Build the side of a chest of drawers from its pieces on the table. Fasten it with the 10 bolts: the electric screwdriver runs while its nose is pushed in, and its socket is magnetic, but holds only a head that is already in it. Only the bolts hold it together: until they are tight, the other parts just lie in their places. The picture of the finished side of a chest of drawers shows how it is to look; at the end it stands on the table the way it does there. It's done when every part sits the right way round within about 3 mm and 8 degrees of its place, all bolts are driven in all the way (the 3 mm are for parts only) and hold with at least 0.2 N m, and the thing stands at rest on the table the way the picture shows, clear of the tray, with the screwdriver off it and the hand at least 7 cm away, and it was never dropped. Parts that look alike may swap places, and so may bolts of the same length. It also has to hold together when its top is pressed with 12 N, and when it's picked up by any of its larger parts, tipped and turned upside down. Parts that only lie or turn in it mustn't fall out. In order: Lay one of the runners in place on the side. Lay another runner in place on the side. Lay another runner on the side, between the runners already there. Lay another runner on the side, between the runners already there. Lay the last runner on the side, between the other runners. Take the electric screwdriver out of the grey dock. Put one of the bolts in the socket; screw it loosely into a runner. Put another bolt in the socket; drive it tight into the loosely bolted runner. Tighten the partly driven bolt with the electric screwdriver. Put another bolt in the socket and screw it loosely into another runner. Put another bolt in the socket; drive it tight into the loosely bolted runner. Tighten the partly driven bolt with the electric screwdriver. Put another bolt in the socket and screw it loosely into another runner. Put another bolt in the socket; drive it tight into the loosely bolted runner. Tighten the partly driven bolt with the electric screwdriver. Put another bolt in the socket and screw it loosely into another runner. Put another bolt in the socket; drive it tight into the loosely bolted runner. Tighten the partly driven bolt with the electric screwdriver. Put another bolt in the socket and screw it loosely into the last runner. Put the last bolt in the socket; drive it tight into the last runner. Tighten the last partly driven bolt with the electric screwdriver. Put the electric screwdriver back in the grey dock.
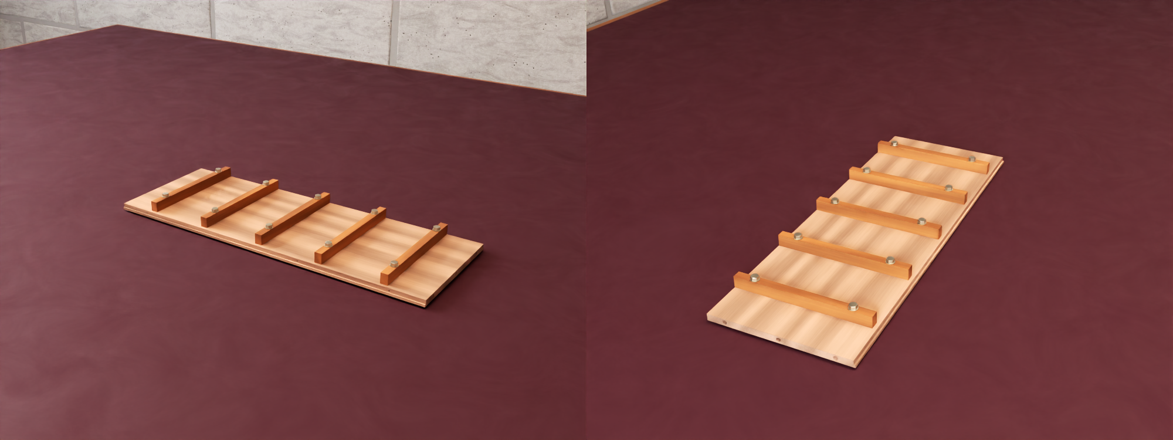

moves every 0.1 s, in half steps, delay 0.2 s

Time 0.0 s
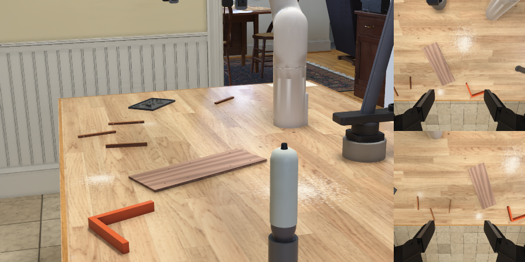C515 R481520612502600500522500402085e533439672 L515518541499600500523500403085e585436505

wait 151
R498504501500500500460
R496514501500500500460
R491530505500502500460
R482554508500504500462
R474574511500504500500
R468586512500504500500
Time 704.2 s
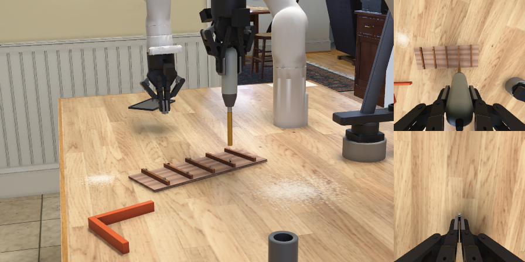C515 R473595653506599484405500468002e509451687 L512553574500600500584500555036e561443519

R511500437475474487500 L500496500500496500500
R511502437476472485500 L498496501500490500500
R509502438476472485500 L497494503500482500500
R511500437478472484500 L497492505500474500500
R513500437479474481500 L498490507500468500500
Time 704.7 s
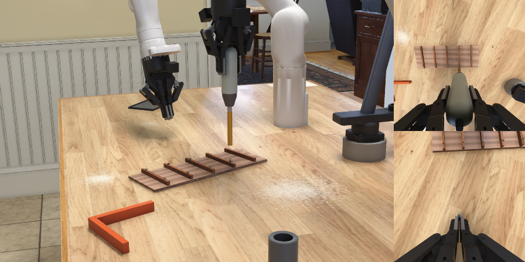C515 R476595636523591466417500445002e498462696 L512552574500600500582500558036e561443520

R513500437481472481500 L496490506500464500500
R513502437481472481500 L495490504500464500500
R513500437482472478500 L497492505500464500500
R513502437484472478500 L497490505500464500500
R513500437484472478500 L496490506500466500500
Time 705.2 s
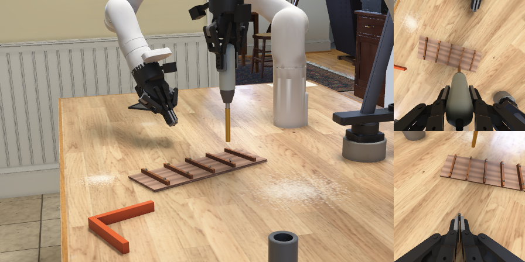C515 R479595619546578459434499425002e481479697 L511550575501600500561500579036e562443521

R513500437486472477500 L496490506500466500500
R512500439488472477500 L496490506500464500500
R513500437490472476500 L496490506500464500500
R514502439490472476500 L496490506498464501500
R514502439491472473500 L497490503498464501500
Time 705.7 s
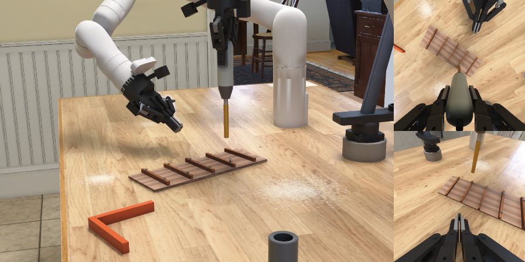C515 R482594603571560464455499410002e465501684 L510548576501600500531500595036e563443523

R514502439494472475500 L497490505500464500500
R521502441494474477500 L496488506501466502500
R533504447497476478500 L496490506500466500500
R550510461499484485500 L497492505500470500500
R565512475499492492500 L496494501500474500500
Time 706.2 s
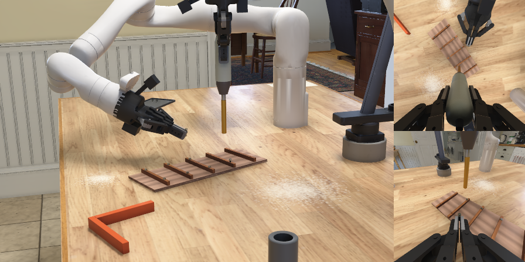C515 R486594587590540480479499402002e458525658 L510546577500600500498500600036e564443526

R563508486499498498500 L499498503500480500500
R554504491 L499502503500486500500
R536500495 L499506503500492500500
R523500499 L500506500
hold
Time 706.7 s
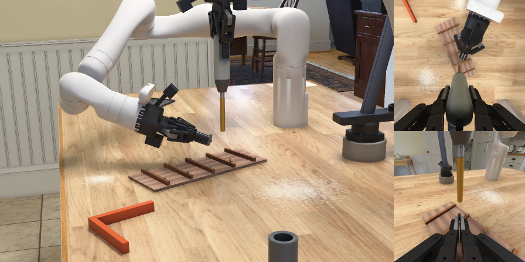C515 R501596580594533488487499401002e458530650 L509546578501600500475500597036e564443527

R502498499
R500500500
hold
hold
hold
hold
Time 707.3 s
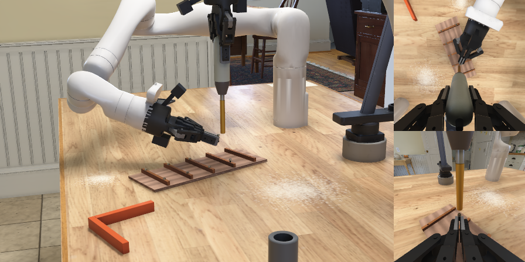C515 R504596580594533488487500401002e458528651 L509547578501600500474500597036e564443527

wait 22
L498498501
L494498500
L490498501
L488498502
L489498504
R500498500 L492500501
hold
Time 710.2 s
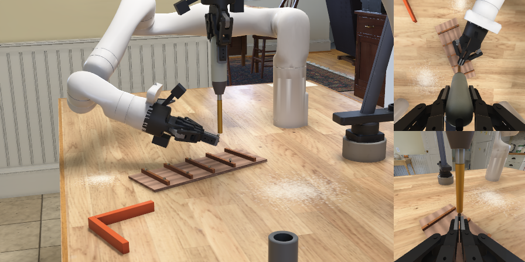C515 R504596580594533488487500401002e458528651 L507547578501600500474500597036e563444528

L500500500
L501500502
L500500500
L500502500
hold
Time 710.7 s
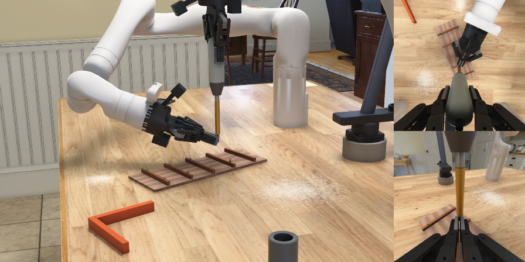C515 R504596580594533488487500401002e458528651 L506547578501600500474500597036e562444528

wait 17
L500500500
hold
hold
hold
hold
hold
L500500500500512500500
L500500500500524500500
L500500500500530500500
L500500500500532500500
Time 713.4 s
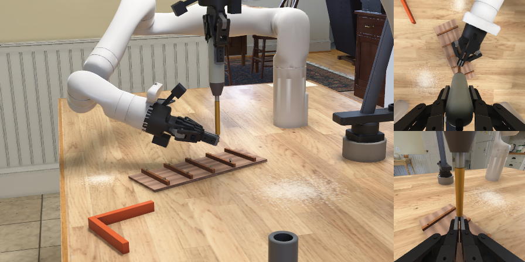C515 R504596580593533488487500401002e458528651 L506547578501600500478500597036e562444528

L500500500500532500500
L500500500500532500500
L500500500500532500500
L500500500500532500500
L499500498500530500500
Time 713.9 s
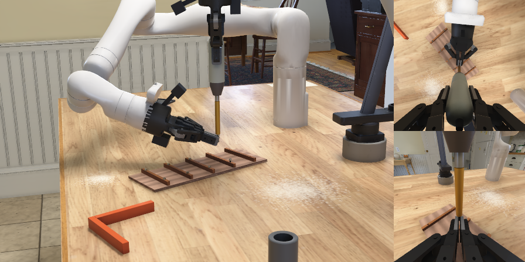C515 R504596580593533487487500401002e458528651 L506547578501600500504500600036e560444527

L500500500500530500500
L500500500500532500500
L500500500500532500500
L500500500500532500500
L500500500500532500500
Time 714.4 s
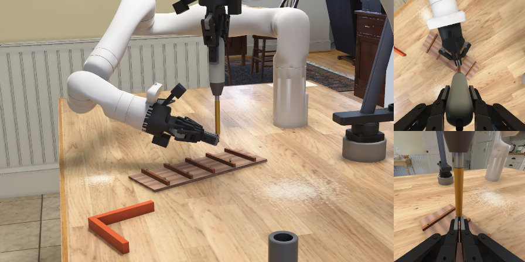C515 R504596580594533488487500401002e458528651 L506547579501600500536500593036e559444525

L500500500500532500500
L500498500500530500500
L502500499500530500500
L502500499500532500500
L500500500500532500500
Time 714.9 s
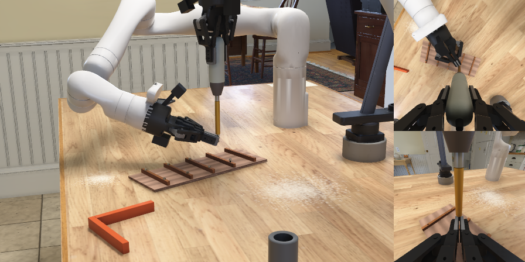C515 R504596580593533487487500401002e458528651 L506547579501600500560500580036e558445524

L500500500500532500500
L500498500500532500500
L500498500500528500500
L500500500500512500500
L500502500500494500500
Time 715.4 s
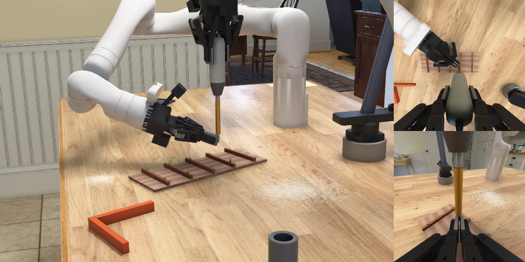C515 R504596580593533488487500401002e458528651 L506547579500600500583500556036e557445522

L500502500500490500500
hold
hold
hold
hold
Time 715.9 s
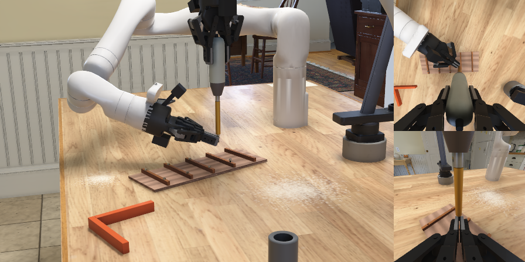C515 R504596580593533488487500401002e458528651 L506547579500600500584500555036e556445522

hold
hold
L500500500
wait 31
L500498500
hold
hold
L499498498
hold
R500500500 L499500498
hold
hold
hold
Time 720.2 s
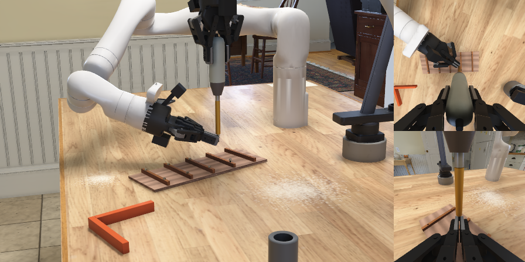C515 R504596580593533487487500401002e458528651 L506547579500600500584500555036e556445522

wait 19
L500500500500488500500
L498498501500476500500
L500498500500470500500
L500498500500468500500
L500498500500468500500
L501500502500468500500
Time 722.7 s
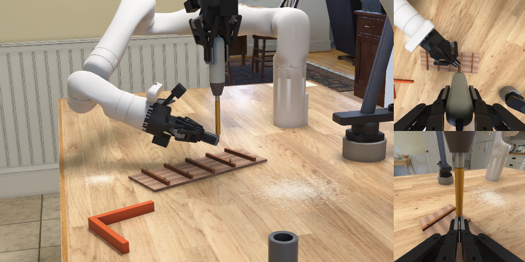C515 R504596580594533488487500401002e458528651 L506547579501600500575500566036e557445523

L500498500500468500500
L500498500500470500500
L500498500500470500500
L501498502499468503500
L498498501501468502500
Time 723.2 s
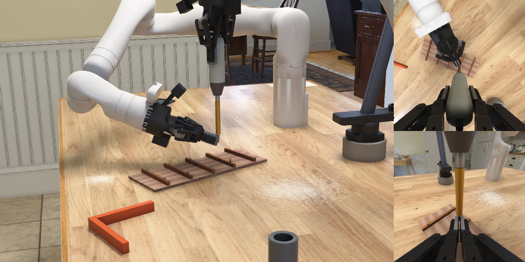C515 R504596580594533488487500401002e458528651 L506547579501600500552499586036e558444524

L498498501501468502500
L497498499500468500500
L500498500499470503500
L499498498501470502500
L498498501501468502500
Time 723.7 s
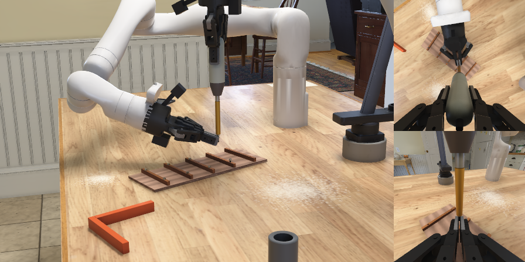C515 R504596580594533487487500401002e458528651 L506547578501600500524500597036e560444526

L498498501500468500500
L498500501498468501500
L500500500499468503500
L500498500499468503500
L499498498501470502500
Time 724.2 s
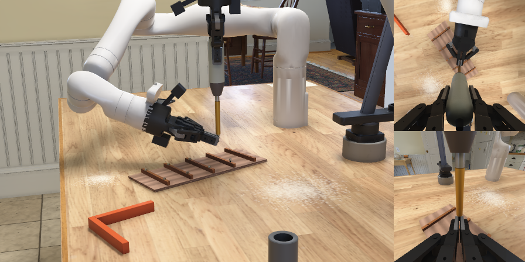C515 R504596580594533487487500401002e458528651 L506547578501600500494500600036e561444527

L497498499501470502500
L500498500499486503500
L501500502499506503500
hold
L497500499500504500500
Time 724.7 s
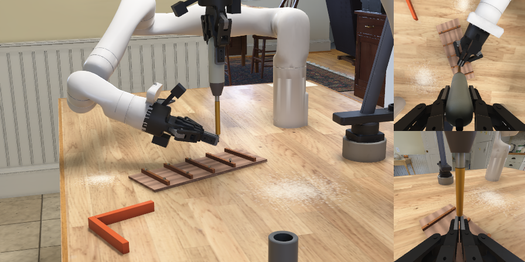C515 R504596580594533487487500401002e458528651 L506547578501600501469500595036e562444528

hold
hold
hold
hold
hold
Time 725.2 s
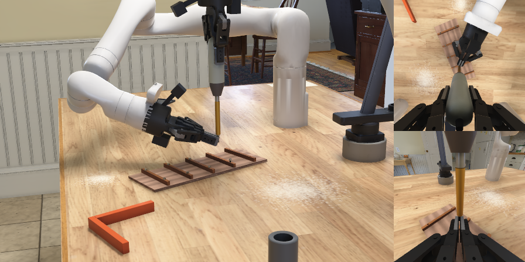C515 R504596580593533487487500401002e458528651 L506547578501600500473500596036e561444528

hold
hold
L500500500
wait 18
L500498500
L500496500
L500494500
L503492501
L506492500
L510494499
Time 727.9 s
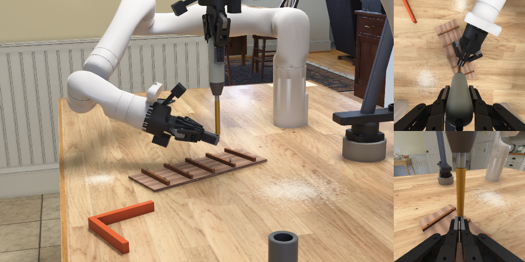C515 R504596580594533488487500401002e458528651 L506547578501600500473500596036e562444528

L510496499
L509498501
R500502500 L506498500
L504498499
hold
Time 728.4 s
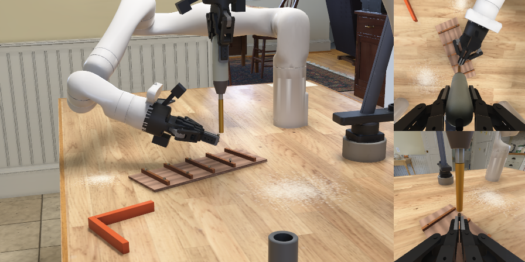C515 R504596580594533488487500401002e458528651 L509546578501600500474500596036e563443528

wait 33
L498498501
L494500502
L492502501
L492502501
L492500501
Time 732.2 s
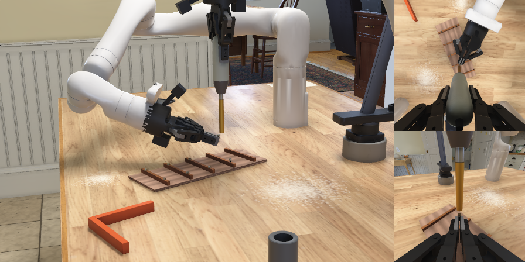C515 R504596580594533488487500401002e458528651 L509546578500600500474500596036e563443528

R500498500 L496500501
L498502501
L500502500
L500502500
L502502499
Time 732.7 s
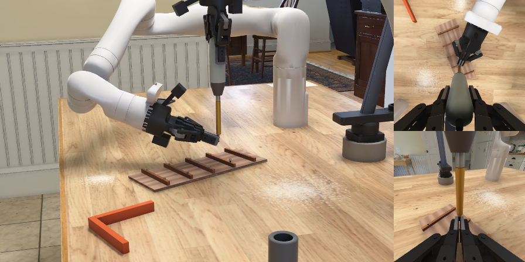C515 R504596580594533488487500401002e458528651 L507547578501600500473500596036e562444528

hold
hold
hold
hold
hold
hold
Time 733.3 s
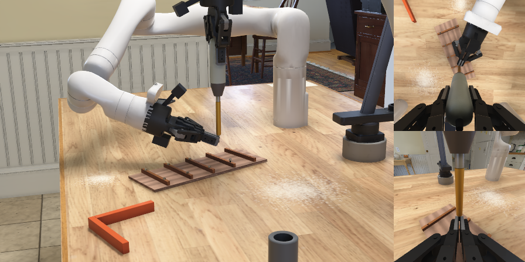C515 R504596580593533488487500401002e458528651 L507548578500600500474500596036e562444528

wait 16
L500502500500508500500
L500500500500520500500
L498500501500528500500
L498500501500532500500
L500500500500532500500
L500498500500532500500
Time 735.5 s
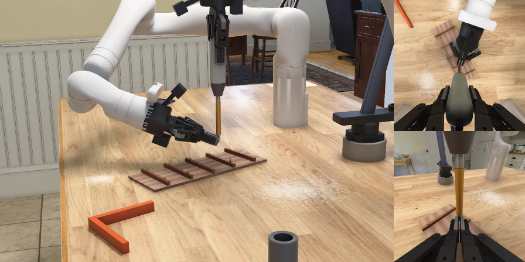C515 R504596580593533488487500401002e458528651 L507547578500600500483500599036e562444528

L499498498500532500500
L500498500500532500500
L500498500500532500500
L500498500500532500500
L498498501500530500500
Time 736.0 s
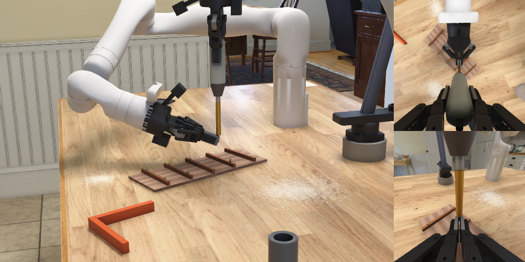C515 R504596580594533487487500401002e458528651 L507548578500600500517500599036e560444526

L500498500500530500500
L500498500500532500500
L500498500500532500500
L500498500500532500500
L500498500502532499500
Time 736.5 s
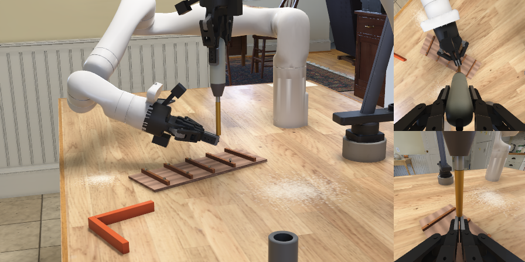C515 R504596580594533487487500401002e458528651 L506548579500600499545500589036e559444525

L500498500502530499500
L500498500500530500500
L501498502500532500500
L500498500502532499500
L500498500502532499500
